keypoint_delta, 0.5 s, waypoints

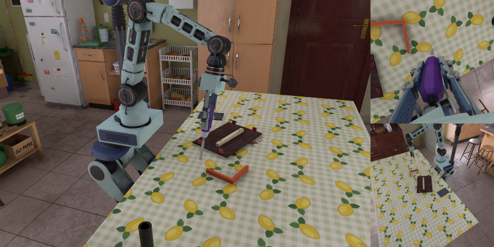R 68 464 963, -16 97 -17, -46 -23 -86, 28. Base. Camera 726, -1 43 90, 100 3 0

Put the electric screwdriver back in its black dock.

R395475323510496499534514544 B500500500
